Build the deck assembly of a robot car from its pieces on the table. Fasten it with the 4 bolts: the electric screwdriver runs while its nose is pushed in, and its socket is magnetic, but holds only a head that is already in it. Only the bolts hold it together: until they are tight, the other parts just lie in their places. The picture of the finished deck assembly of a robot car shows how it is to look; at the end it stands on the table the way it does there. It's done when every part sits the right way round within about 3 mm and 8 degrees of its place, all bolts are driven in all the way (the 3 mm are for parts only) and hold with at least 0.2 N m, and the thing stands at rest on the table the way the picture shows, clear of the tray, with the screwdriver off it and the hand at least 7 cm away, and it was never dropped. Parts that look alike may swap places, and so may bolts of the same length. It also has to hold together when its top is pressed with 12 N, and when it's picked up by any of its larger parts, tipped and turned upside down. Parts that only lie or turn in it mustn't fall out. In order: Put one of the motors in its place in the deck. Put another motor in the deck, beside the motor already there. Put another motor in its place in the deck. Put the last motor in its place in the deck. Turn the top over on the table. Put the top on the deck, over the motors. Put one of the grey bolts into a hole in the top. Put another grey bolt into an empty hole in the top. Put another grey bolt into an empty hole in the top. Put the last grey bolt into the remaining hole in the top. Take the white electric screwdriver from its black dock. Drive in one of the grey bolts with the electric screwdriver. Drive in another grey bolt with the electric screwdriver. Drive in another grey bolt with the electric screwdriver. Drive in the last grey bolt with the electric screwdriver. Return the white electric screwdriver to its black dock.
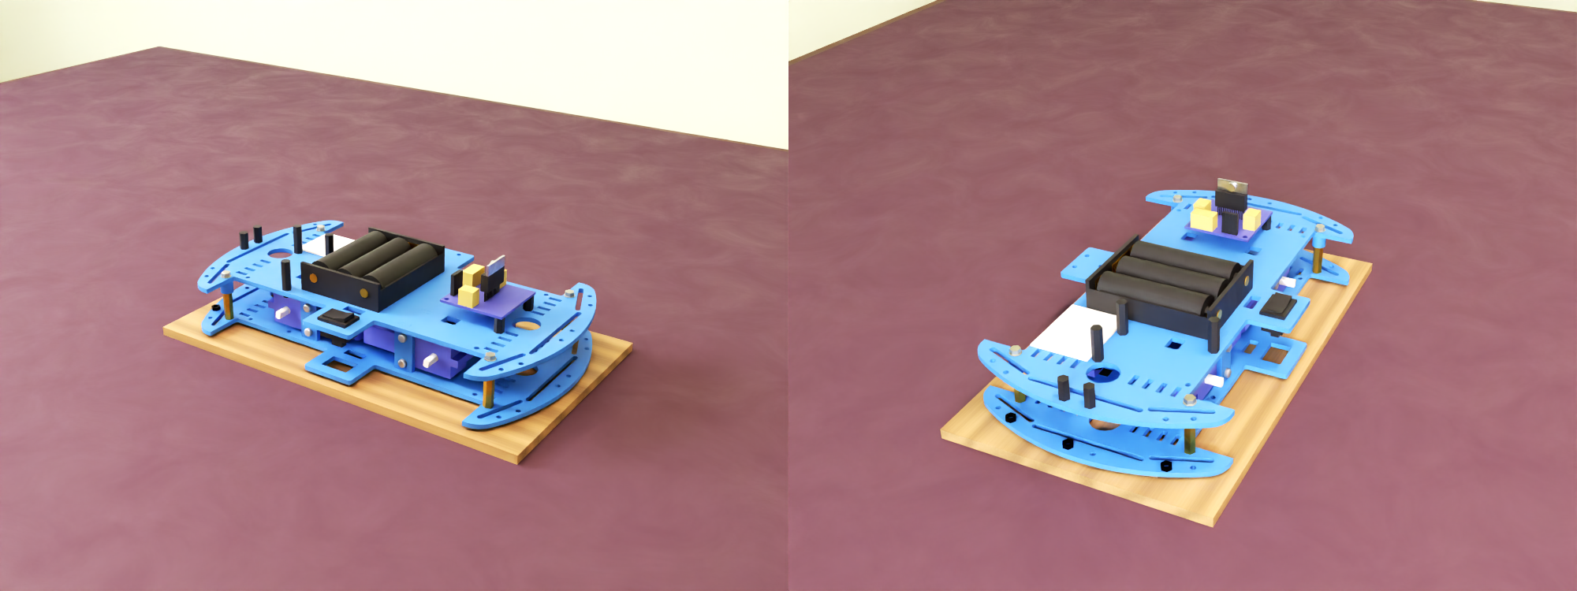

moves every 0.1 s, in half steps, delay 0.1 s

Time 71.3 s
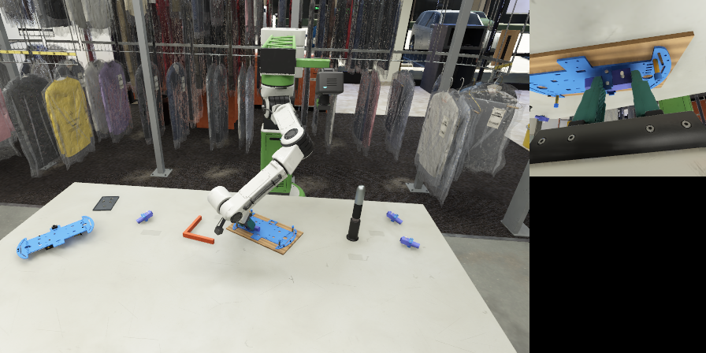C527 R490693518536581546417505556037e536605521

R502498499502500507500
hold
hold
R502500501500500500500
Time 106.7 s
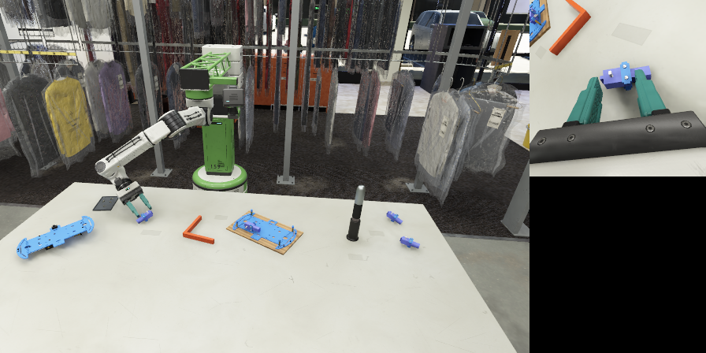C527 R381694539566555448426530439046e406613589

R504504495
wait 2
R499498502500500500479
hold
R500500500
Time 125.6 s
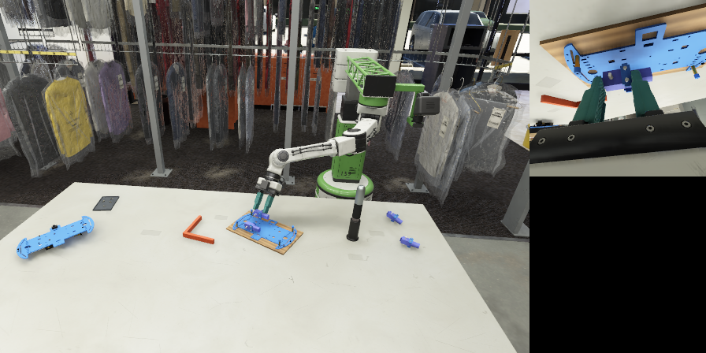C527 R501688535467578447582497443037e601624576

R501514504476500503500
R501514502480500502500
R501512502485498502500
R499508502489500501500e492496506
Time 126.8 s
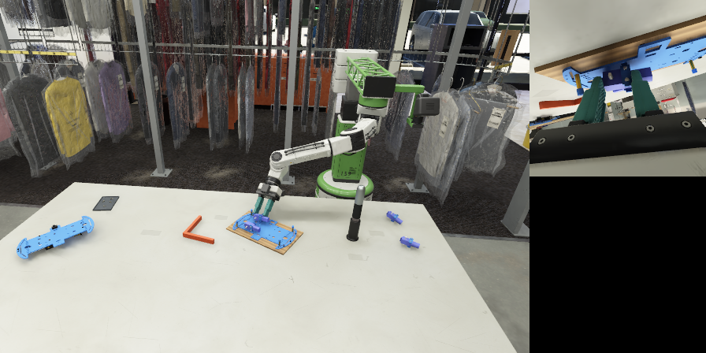C527 R501693536465565433583488445037e599623577

R501502504500500500500
hold
R498500501502500499500
R498500501507500498500
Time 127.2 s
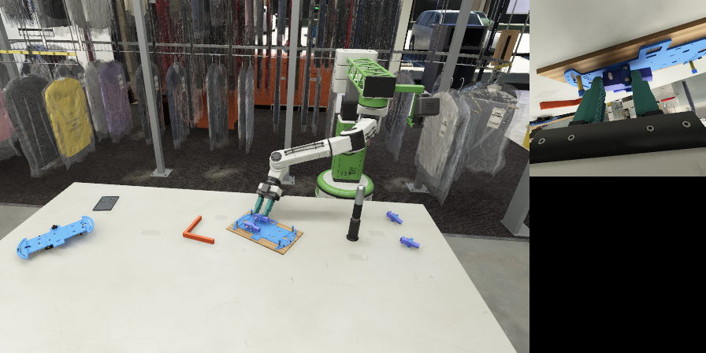C527 R502693536465565433583488445037e599624577

R498500499512500495500
R497500497515500492500
R496500499517500493500
R496500499518500495500
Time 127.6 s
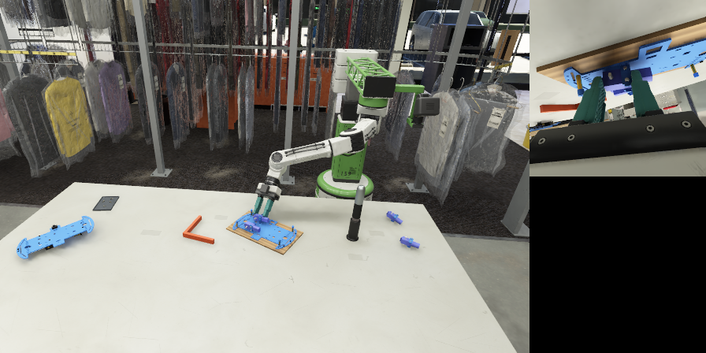C527 R501693535469573439583489445037e598625577

R499500498518500497500
R499500498516500501500
R501500496516500503500
R501500498513500504500
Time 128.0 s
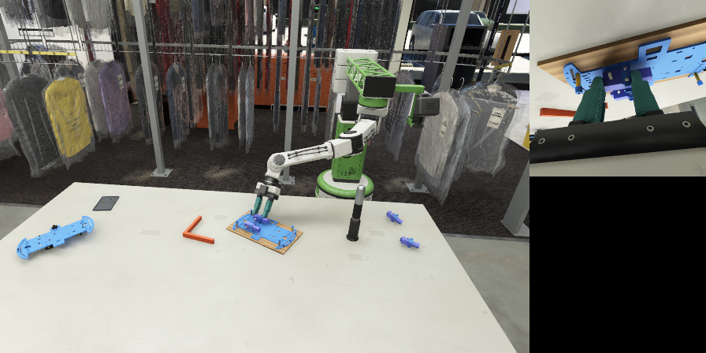C527 R501693535470580449583495444037e599628577

R502500499509500505500
hold
R500500500501500502500
R500500500
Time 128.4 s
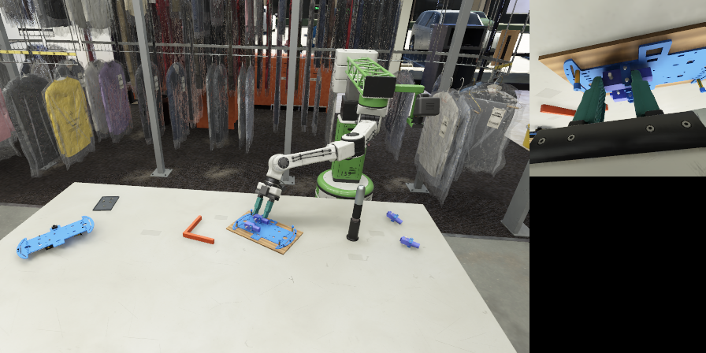C527 R501693535468582453583500444037e600629576

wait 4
R500500500500500500515
R500500500500500500509
hold
hold
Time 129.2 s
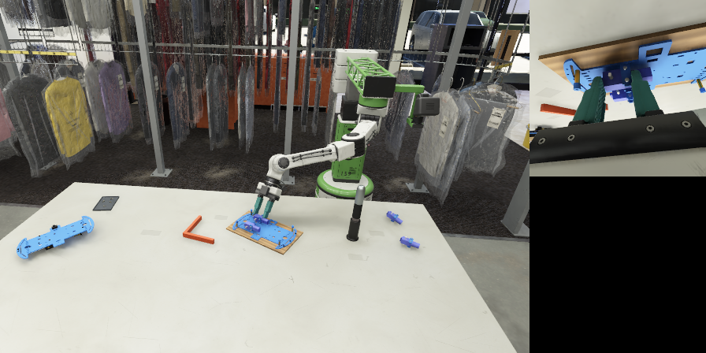C527 R501693535468582453583500444043e600629576

hold
R501498502
R501496504e500490500
R505486506
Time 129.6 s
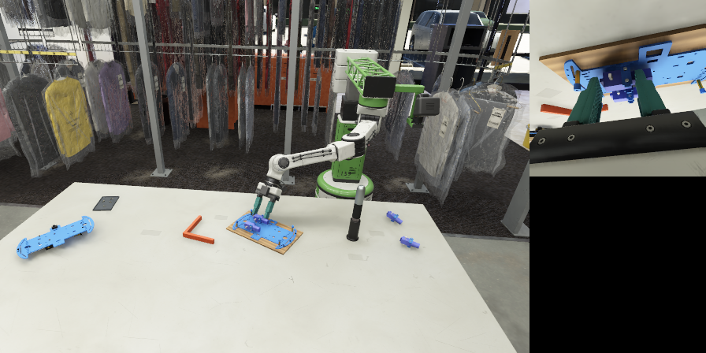C527 R501693535468582453583500444046e600628576

R506474508
R510466509
R509456511
R509450511
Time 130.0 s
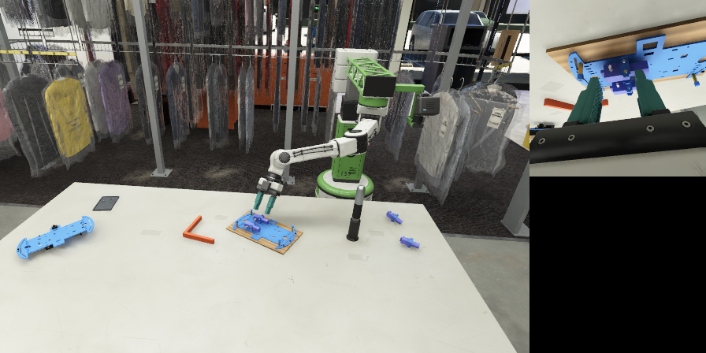C527 R503686537467582453583501444046e603623575

R507450511
R504458507e506470502
R503470505
R501484502
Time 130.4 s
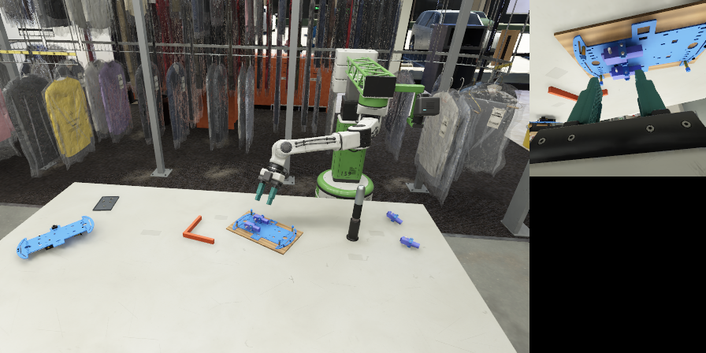C527 R504677539467582453583501444046e605618575

R502494501
hold
hold
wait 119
R502496494499500498500
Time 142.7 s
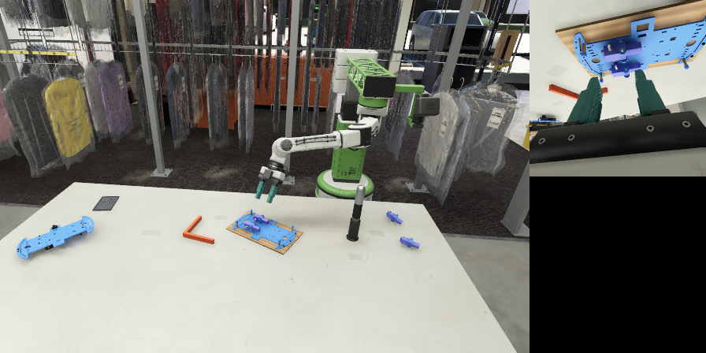C527 R504677539467582453583501444046e605617575

R505490489497502495500
R509482478494502492500
R513474464491504489500
R517466451487506481500
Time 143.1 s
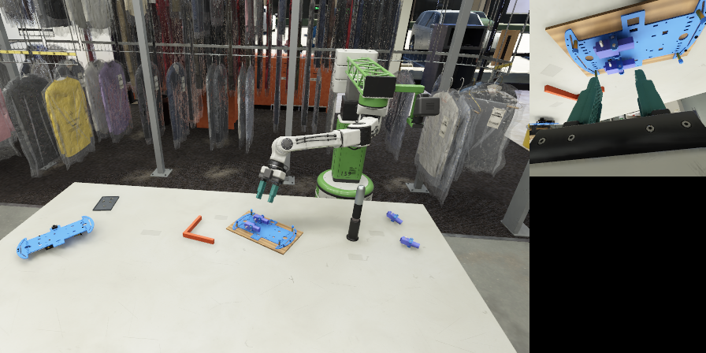C527 R507673533472582450581491442046e604616575

R523460440484506478500
R528454429483506474500
R537446421483506472500
R542444419483506472500e480476517
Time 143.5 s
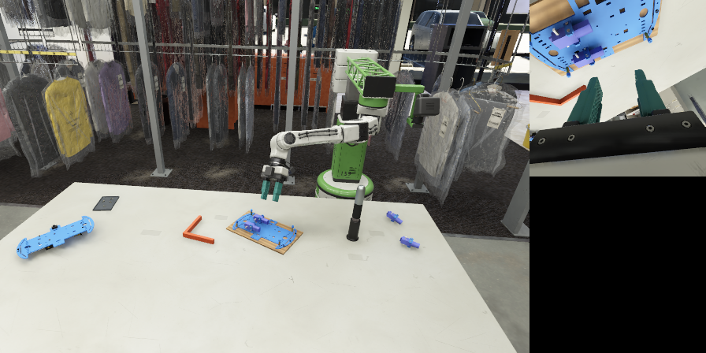C527 R512664519484580442575472440046e600612578

R543448419484508470500
R547450420484508470500
R554452425486506471500
R563456425489506474500
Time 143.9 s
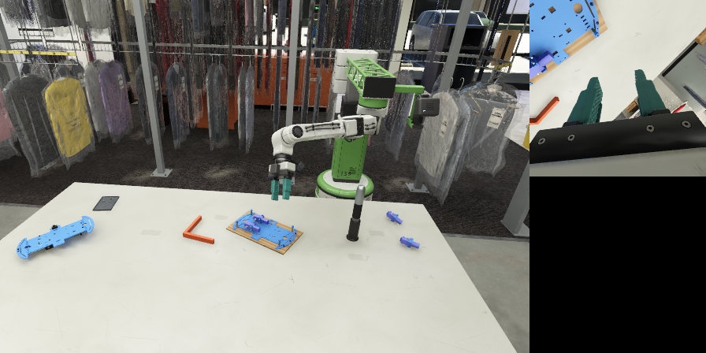C527 R523653502498576435563450441046e596610581

R565460426492508477500
R570468429494508477500
R574476435496508478500
R581482439500510481500
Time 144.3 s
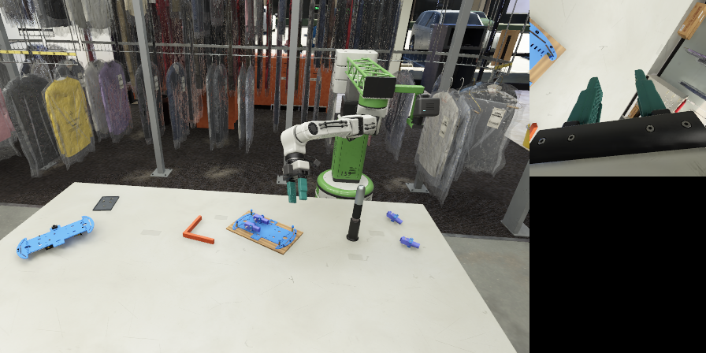C527 R540646486507573432548438439046e597610580

R586488443501510484500
R587492449504510487500
R587496455506510487500e555490477
R593504463509512490500
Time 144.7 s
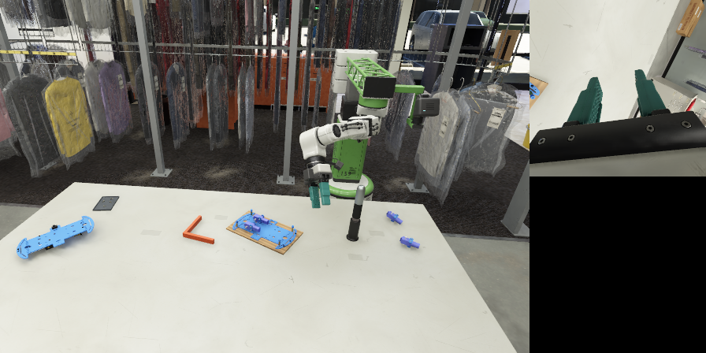C527 R556645476509574434538436434046e608609575

R597510469511512493500
R597518477512512495500
R594520487515514498500
R596526494518514501500
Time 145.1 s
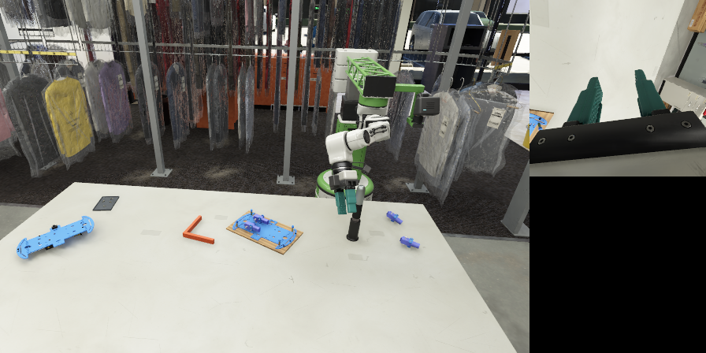C527 R577648472506580440529441425046e627608570

R594534499520514504500e591508488
R589540508522514505500
R588540514525512508500
R586546520528512511500
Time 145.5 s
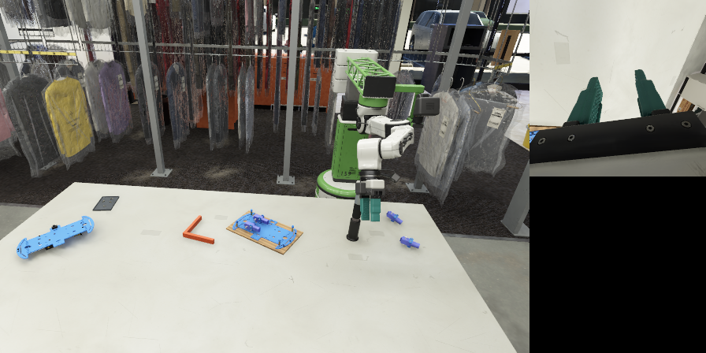C527 R597656473498588453523455414046e646612568

R582552527530514511500
R578556532533514510500
R573556535533512510500
R567556535533510510500
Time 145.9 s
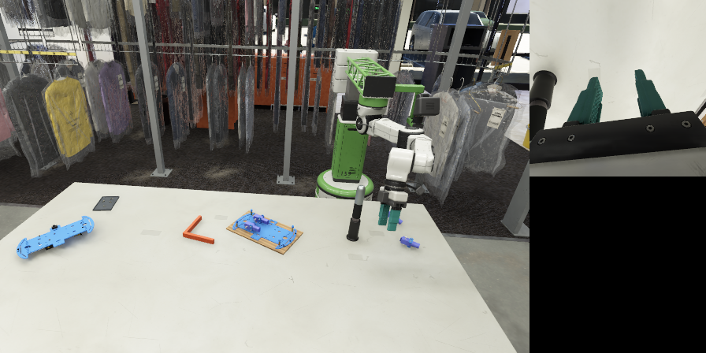C527 R613668480487596475517478404046e658620568

R558556535531508507500
R546552529525508506500
R535548521519506506500
R525542514511504504500
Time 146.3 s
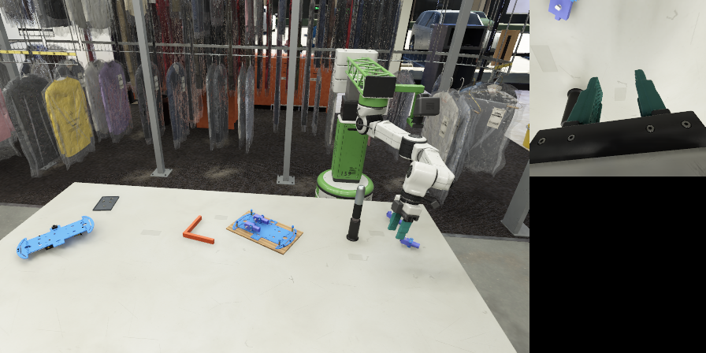C527 R624680486480598496512498401046e660628568

R514534508506502500500
R507522504
R501516502502500501500
R499508502
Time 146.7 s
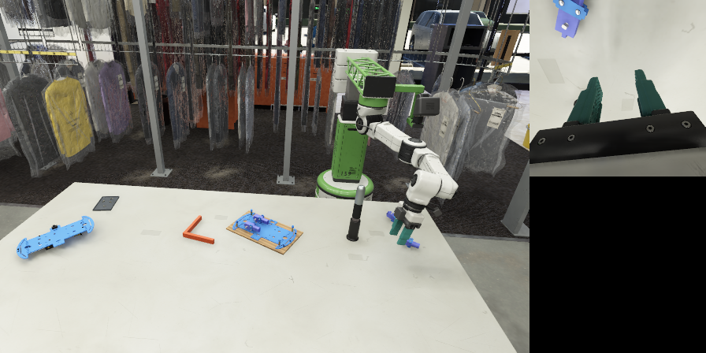C527 R626685487480598498511500401046e661631568

hold
hold
R500500500
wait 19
R500502500
R502508501
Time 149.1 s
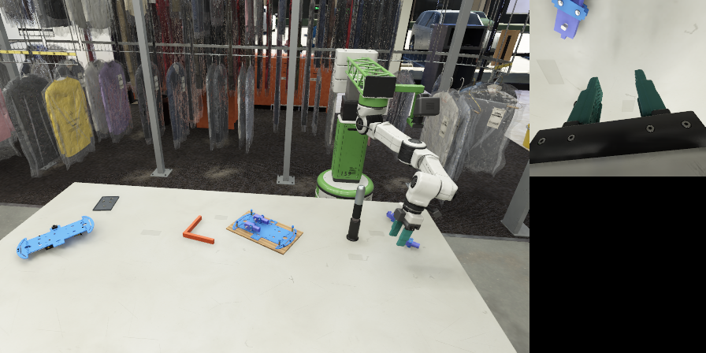C527 R626685487479598498511500401046e661632568

R502516501
R501524498
R501532498
R500538500
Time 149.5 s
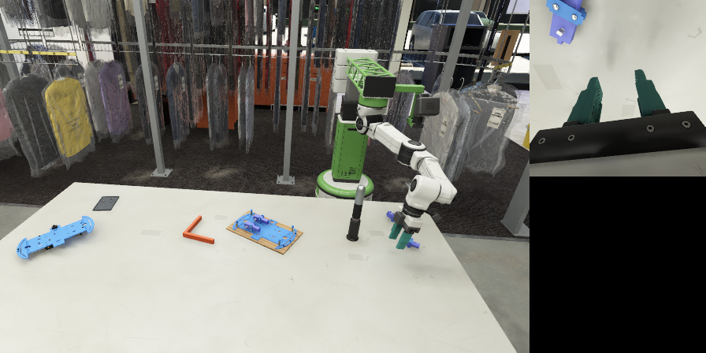C527 R626691487479598498511500401046e660635568

R500538500e500512500
R500532500
R502522499
R500514500
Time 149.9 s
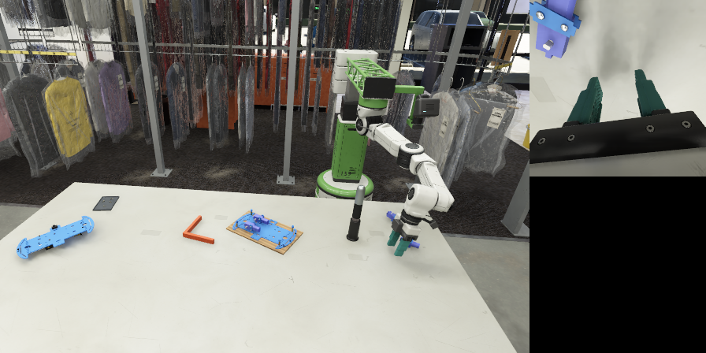C527 R626697487479598498511500401046e660637568

R500510500
hold
hold
hold
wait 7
